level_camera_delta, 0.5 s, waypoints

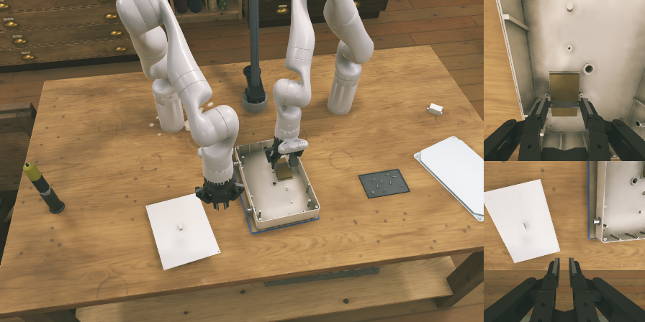R -60 940 586, 0 100 0, 99 0 14, 15. L 136 1066 826, 0 100 0, -97 0 -24, 51. Camera 1131, 0 79 61, 100 0 0

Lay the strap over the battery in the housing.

R500500500 L501513500505500501490
